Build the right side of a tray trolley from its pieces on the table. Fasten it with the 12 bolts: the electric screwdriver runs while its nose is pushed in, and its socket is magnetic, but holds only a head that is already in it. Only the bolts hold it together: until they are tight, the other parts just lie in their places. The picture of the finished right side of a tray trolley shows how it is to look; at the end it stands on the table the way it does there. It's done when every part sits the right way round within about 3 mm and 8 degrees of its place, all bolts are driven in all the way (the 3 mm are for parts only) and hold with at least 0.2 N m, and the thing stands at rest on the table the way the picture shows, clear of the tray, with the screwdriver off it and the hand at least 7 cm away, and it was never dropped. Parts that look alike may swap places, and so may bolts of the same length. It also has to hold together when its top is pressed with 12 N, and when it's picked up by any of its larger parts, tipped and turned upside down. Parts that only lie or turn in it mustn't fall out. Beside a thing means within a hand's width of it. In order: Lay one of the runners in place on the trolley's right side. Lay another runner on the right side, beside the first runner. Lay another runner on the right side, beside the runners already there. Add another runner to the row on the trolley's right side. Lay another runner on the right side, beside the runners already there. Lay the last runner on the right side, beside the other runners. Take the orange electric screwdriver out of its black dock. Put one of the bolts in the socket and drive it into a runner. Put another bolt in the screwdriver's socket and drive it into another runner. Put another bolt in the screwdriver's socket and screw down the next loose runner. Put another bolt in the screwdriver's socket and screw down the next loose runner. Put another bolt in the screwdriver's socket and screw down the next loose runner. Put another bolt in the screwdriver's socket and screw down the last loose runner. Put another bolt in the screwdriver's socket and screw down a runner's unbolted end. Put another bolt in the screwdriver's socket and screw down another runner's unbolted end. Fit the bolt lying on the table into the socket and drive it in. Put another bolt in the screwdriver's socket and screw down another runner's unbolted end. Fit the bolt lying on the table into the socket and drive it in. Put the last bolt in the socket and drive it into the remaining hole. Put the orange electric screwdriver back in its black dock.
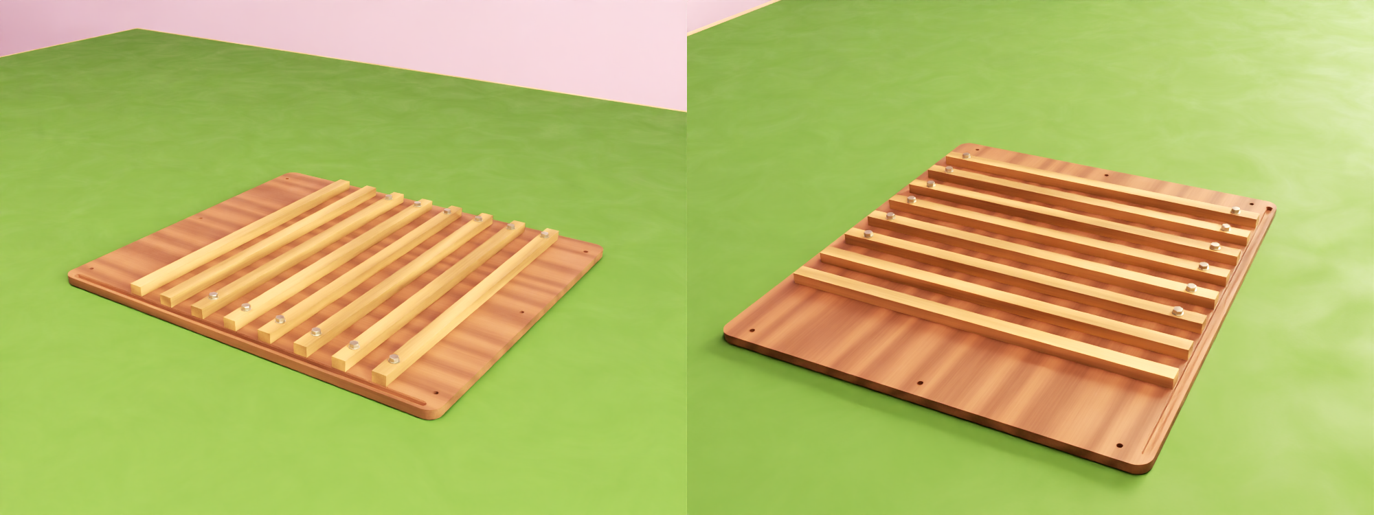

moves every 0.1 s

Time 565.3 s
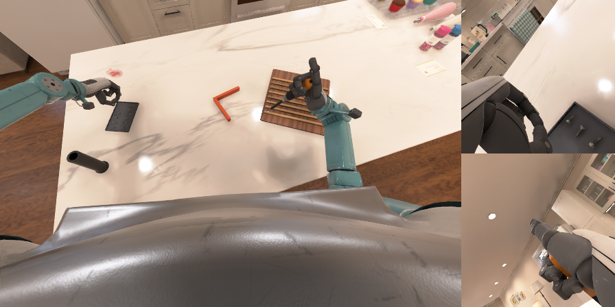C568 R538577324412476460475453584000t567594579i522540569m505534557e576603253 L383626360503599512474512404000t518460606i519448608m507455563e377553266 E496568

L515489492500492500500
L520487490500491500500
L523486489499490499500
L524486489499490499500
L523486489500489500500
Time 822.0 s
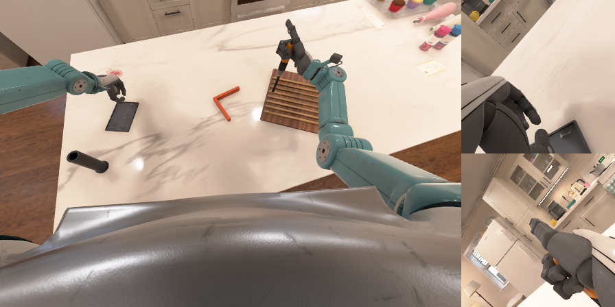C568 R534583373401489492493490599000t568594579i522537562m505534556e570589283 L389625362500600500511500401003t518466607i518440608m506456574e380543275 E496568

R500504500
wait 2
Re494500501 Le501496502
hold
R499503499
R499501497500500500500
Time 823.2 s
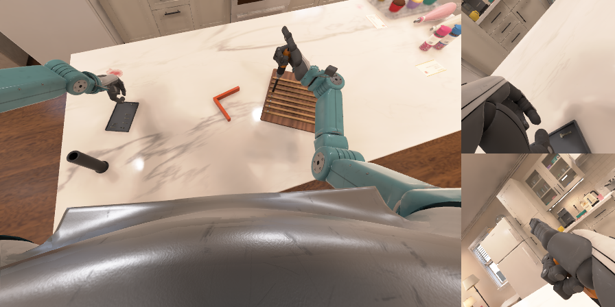C568 R530585364400499491492474596000t568594579i522537562m505534556e568595276 L389625362500600500511500401003t518466607i518440608m506456574e381542275 E496568

R489512477514499494500e505510482
R492511482511499496500
R495509488507500497500e504504490
R497503493
R499497496501500500500e507501496
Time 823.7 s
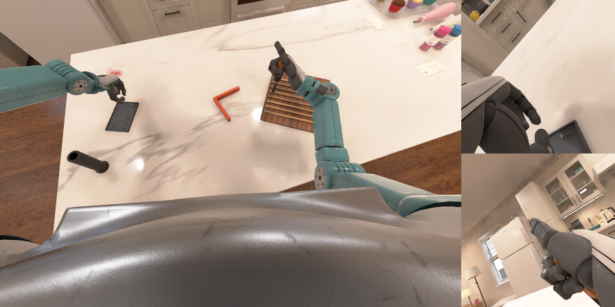C568 R526590356401509492489459590000t567594579i522537562m505534556e570598269 L389625362500600500511500401003t518466607i518440608m506456574e381542276 E496568

R499489497e511500498
R499482497
R499481498
R499483499
R500489500
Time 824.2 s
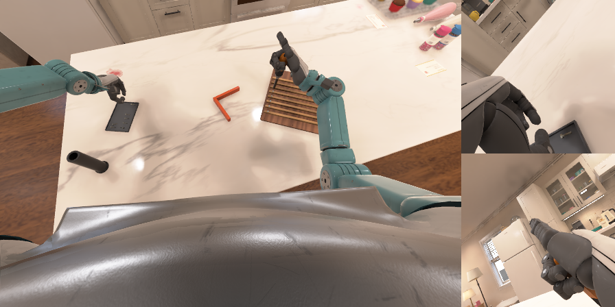C568 R525583355401508491489458590000t567594579i522537562m505534556e573598268 L389625362500600500511500401003t518466607i518440608m506456574e381542275 E496568

hold
hold
hold
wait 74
Lt500499500i500501500
L501503500502502500500
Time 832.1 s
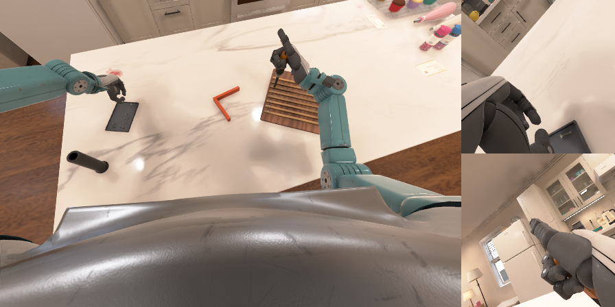C568 R525581355401508491489458590000t567594579i522537562m505534556e573598268 L389625362500600500511500401003t518466607i518440608m506456574e381542275 E496568

L504507499504504500500
L507513498506506501500t500499499i500502499
L510517497509507501500t500497498i501504498m500500498
L509518497507506500500t500495497i501506497m500500497
L504514498504504500500m500500497
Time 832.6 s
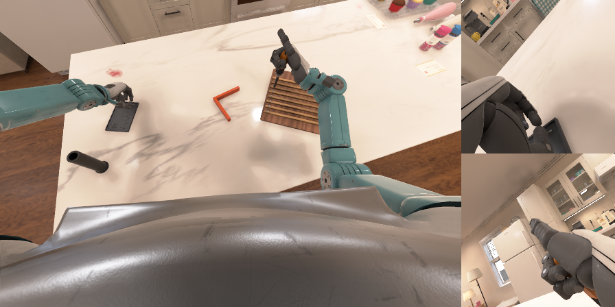C568 R525581355401508491489458590000t567594579i522537562m505534556e573598268 L393632361500599511501511401000t518463605i519444606m507456572e380548273 E496568

L501510499t500501501i500498501m500500502
L500507499i499496502m500500502
L500503500
L500502499m500500501
L500501497
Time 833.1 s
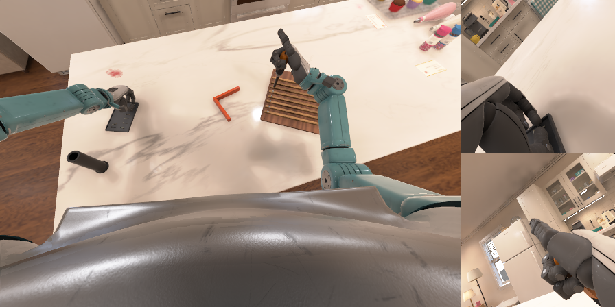C568 R525581355401508491489458590000t567594579i522537562m505534556e573598268 L393636361500599512499512401000t518463606i518442607m507456574e380550272 E496568

L500501496
L500502496
L500502496
L499503496
Li500500501
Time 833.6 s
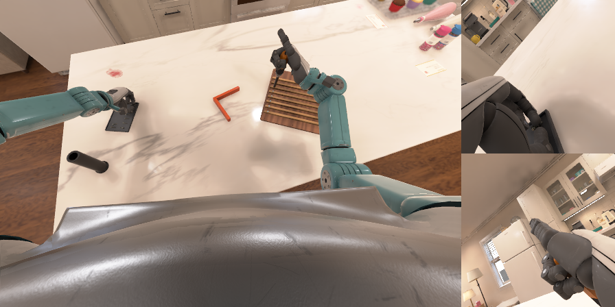C568 R525581355401508491489458590000t567594579i522537562m505534556e573598268 L393636359500599513500513401000t518464606i519442607m507456574e379551271 E496568

hold
hold
hold
Li500499502
Li499498502
Lt500501500i499499502
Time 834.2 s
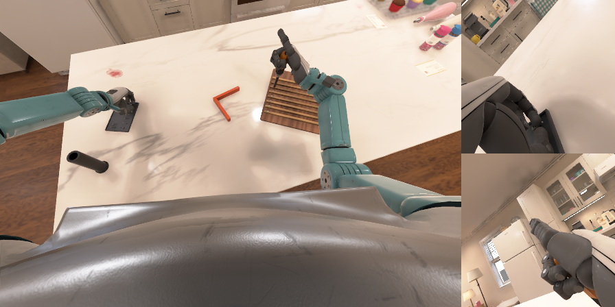C568 R525581355401508491489458590000t567594579i522537562m505534556e573598268 L393636359500599513500513401000t518464606i519443607m507456574e379551271 E496568

Lt500496500i500504501
hold
Li501504500
Lt500497500i501503500
Lt500497500i500502501
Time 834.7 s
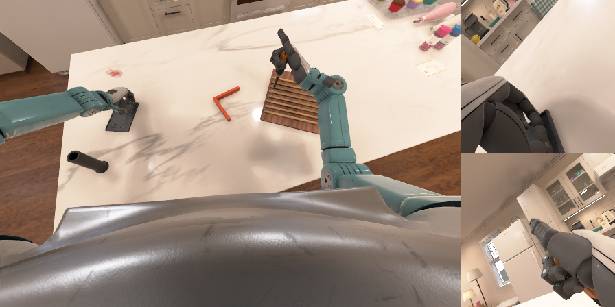C568 R525581355401508491489458590000t567594579i522537562m505534556e573598268 L393636359500599513500513401000t518460606i520447607m507456574e379551271 E496568

Lt500497500
Lt500499499i499500500
Lt500496498i500503499m500500497
Lt501494496i501505498
Lm500500497
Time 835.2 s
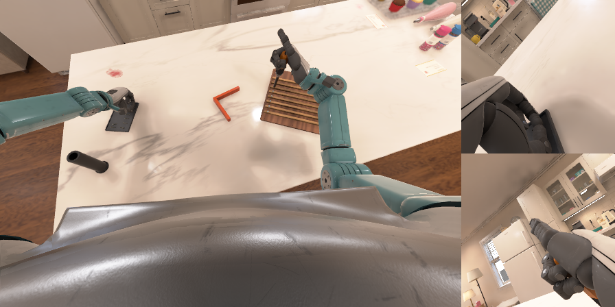C568 R525581355401508491489458590000t567594579i522537562m505534556e573598268 L393636359500599513500513401000t518459606i519449607m507456572e379551271 E496568

Lm500500497
L500501499m500500497
L500498499m500500497
L500493500m500500497
L500488500m500500497
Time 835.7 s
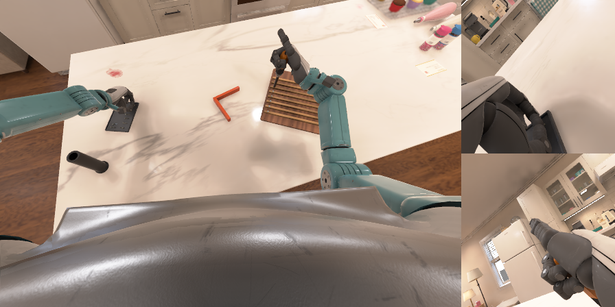C568 R525581355401508491489458590000t567594579i522537562m505534556e573598268 L393635359500599512499512401000t518459606i520449607m507456568e379550270 E496568

L500483500m500500497
L500483500m500500497
L500487500m500500497
L500492500m500499498
hold
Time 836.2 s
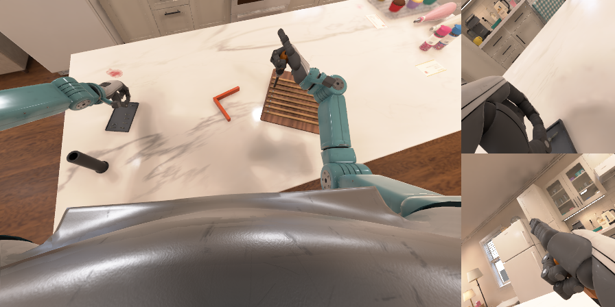C568 R525581355401508491489458590000t567594579i522537562m505534556e573598268 L393627359500599512500512401000t518459606i520449607m507456563e376546269 E496568

hold
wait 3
L499500500499499500500
L497499502498498500500t500497498i500501499m500501504
L495497504496496499500t500502500i499496500m499500507
L492496507494494499500t500505501i499493501m499501510e507489514
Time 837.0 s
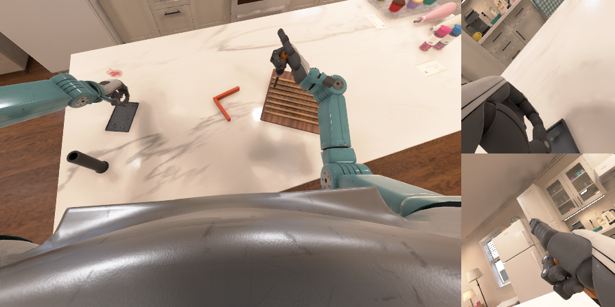C568 R525581355401508491489458590000t567594579i522537562m505534556e573598268 L392627360500600509503509400000t518460606i519448607m507456566e377545270 E496568

L491495508493494500500i499495501
L493496506494495500500t500505500i499495500m500500505
L496497503496496500500
L497499501i500498500
hold
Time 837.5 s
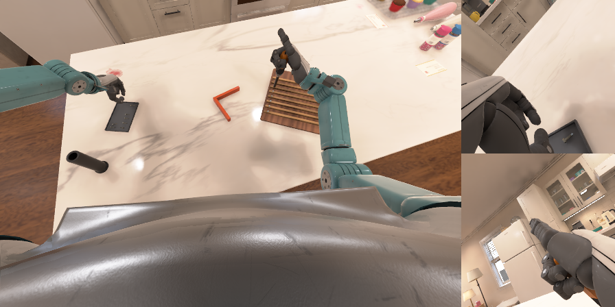C568 R525581355401508491489458590000t567594579i522537562m505534556e573598268 L389625362500600500511500401002t518465606i518441607m506456574e380541275 E496568

hold
hold
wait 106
Li500501500
L502503499501500500500t500499500
L504507498503499500500
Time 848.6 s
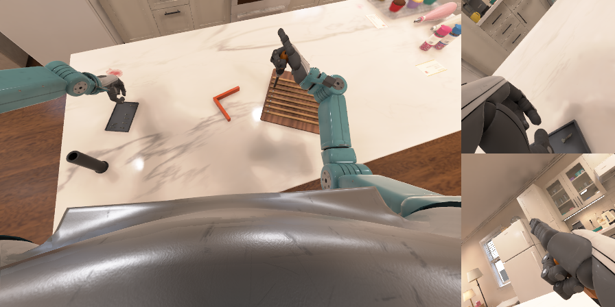C568 R525581355401508491489458590000t567594579i522537562m505534556e573598268 L389626362500600501511501401002t518466606i518441608m506456574e380542275 E496568

L507512496506498501500
L510516494508498501500t500497499i500503499m500500498
L509517495507498501500t501495498i501505498m500500497
L505514497505498500500i501505497m500500497
L503511499t501496498i501504498m500500497
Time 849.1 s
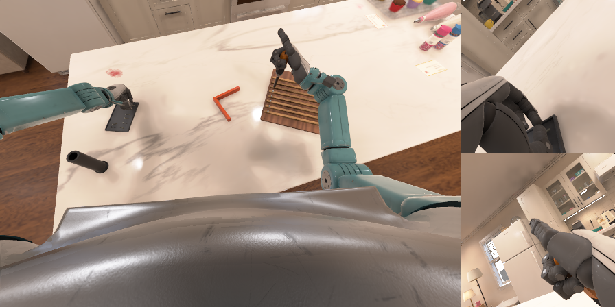C568 R525581355401508491489458590000t567594579i522537562m505534556e573598268 L393634360498599512515512402000t518461604i519446606m506456571e379549271 E496568

L501509500t499503502i499497502m500500502
L500506500m500500502
L499503499
L500502498m500500502
L500502497
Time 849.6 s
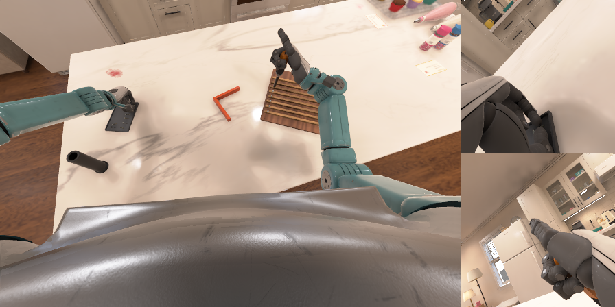C568 R525581355401508491489458590000t567594579i522537562m505534556e573598268 L393636360499599512515512402000t517464606i518442608m506456573e380551271 E496568

L500503497
hold
hold
Lt500501501
hold
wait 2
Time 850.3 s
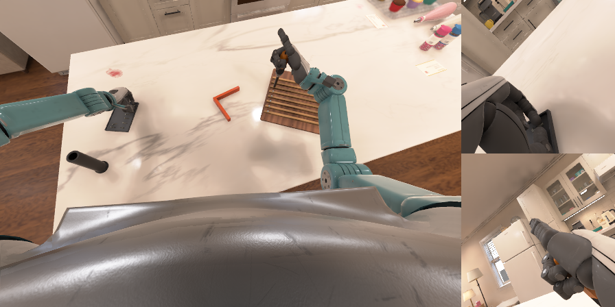C568 R525581355401508491489458590000t567594579i522537562m505534556e573598268 L393636359499599512515513402000t517463606i518442608m506456574e380552271 E496568

hold
Lt500497501i500505500
Li501505500
Lt500497501i501505500
Lt500497500i500504499
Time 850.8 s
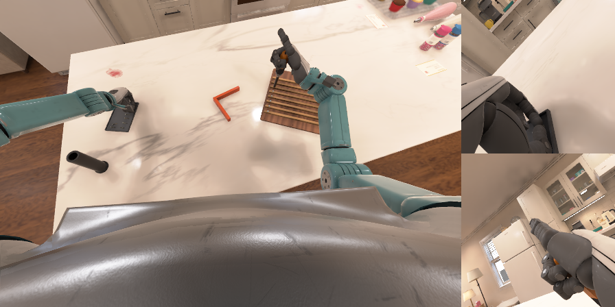C568 R525581355401508491489458590000t567594579i522537562m505534556e573598268 L393636359499599512515512402000t517460606i519446608m506456574e380552271 E496568

Lt500502500i500501499
Lt500499499i500502499m500500499
Lt501498498i501503498m500500497
hold
Lt501497498i501504498m500500497
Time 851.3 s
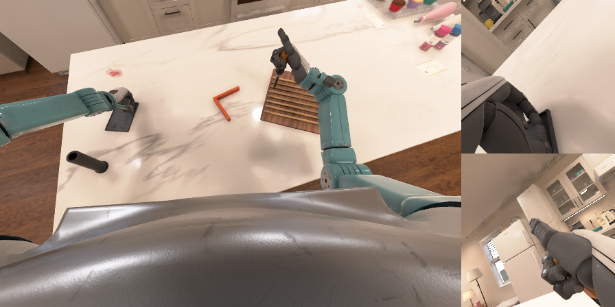C568 R525581355401508491489458590000t567594579i522537562m505534556e573598268 L393636359499599512515512402000t518460605i519447608m506456572e380552271 E496568

L500499499t501496498m500500497
L500496499i501505498m500500497
L500491500m500500497
L500487501t500495498m500500497
L500484500m500500497e496487500
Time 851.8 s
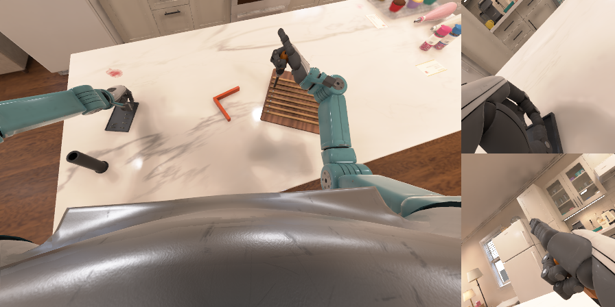C568 R525581355401508491489458590000t567594579i522537562m505534556e573598268 L393634359499599512515512402000t518460606i520448608m506456568e379550270 E496568

L500484500m500500497
L500487500m500500497
L500492500t501495497
Lm500499498
hold
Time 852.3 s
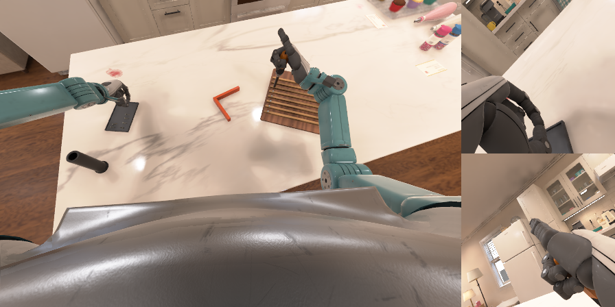C568 R525580355401508491489458590000t567594579i522537562m505534556e573598268 L393627359498599512515512402000t518460606i520448608m506456564e377545270 E496568

hold
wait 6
L502500499
L504500498500499500500
L508500495500497500500
L513501492500495501500
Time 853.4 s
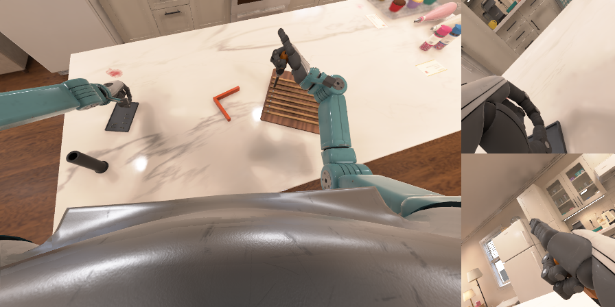C568 R525581355401508491489458590000t567594579i522537562m505534556e573598267 L396627357498599512518512402000t518460606i520448608m506455563e377546269 E496568

L518501490500494500500
L523501488500492500500
L525502487500491500500
L525502487500492500500
L525502486500492500500
